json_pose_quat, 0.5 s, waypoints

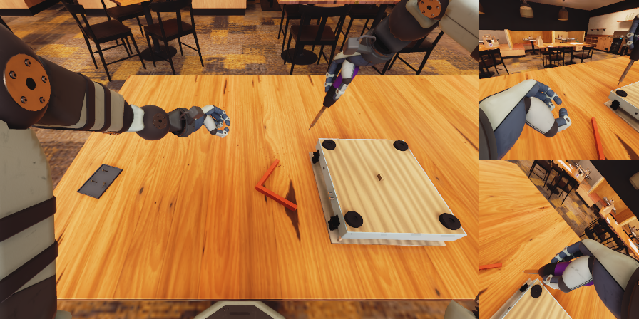R 589 -227 271, -9 13 -99, 99 12 -8, 24, tips 13 16 105, 18 52 106, 3 54 106, -10 45 102. L 550 26 182, -1 -77 -64, -100 6 -5, 4, tips 14 -28 90, 15 -51 92, 5 -36 62, -8 -34 56. Base. Head 0 50. Camera 132 -1 557, 64 0 -77, 0 -100 0
{"right": {"position": [0.589, -0.227, 0.271], "rotation": [0.077, -0.663, -0.744, -0.017], "gripper": 0.024, "thumb": [0.013, 0.016, 0.105], "index": [0.018, 0.052, 0.106], "middle": [0.003, 0.054, 0.106], "ring": [-0.010, 0.045, 0.102]}, "left": {"position": [0.550, 0.026, 0.182], "rotation": [0.292, 0.615, -0.666, 0.305], "gripper": 0.004, "thumb": [0.014, -0.028, 0.090], "index": [0.015, -0.051, 0.092], "middle": [0.005, -0.036, 0.062], "ring": [-0.008, -0.034, 0.056]}, "base": [0.000, 0.000, 0.000], "head": [-0.001, 0.872]}

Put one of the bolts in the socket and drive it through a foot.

{"right": {"position": [0.591, -0.272, 0.234], "rotation": [-0.024, -0.609, -0.790, 0.071], "gripper": 0.009, "thumb": [0.013, 0.038, 0.099], "index": [0.017, 0.041, 0.102], "middle": [0.004, 0.044, 0.101], "ring": [-0.011, 0.045, 0.102]}, "left": {"position": [0.516, 0.128, 0.191], "rotation": [0.171, 0.626, -0.740, 0.176], "thumb": [0.014, -0.027, 0.090], "index": [0.015, -0.052, 0.092], "middle": [0.005, -0.036, 0.061]}, "base": [0.000, 0.001, 0.000]}
